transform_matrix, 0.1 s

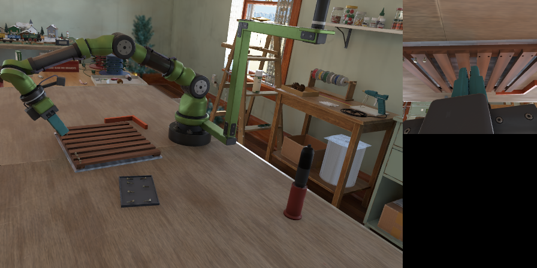R 467 6 77, -53 -1 -85, 19 -98 -10, 6. Camera 584 1042 476, -49 -80 -36, -87 48 11
matrix: 0.827 0.187 -0.530 0.467 0.213 -0.977 -0.013 0.006 -0.520 -0.102 -0.848 0.077; gripper: 0.006

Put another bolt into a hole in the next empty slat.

matrix: 0.836 0.074 -0.544 0.473 0.067 -0.997 -0.033 -0.010 -0.545 -0.008 -0.839 0.062; gripper: 0.000
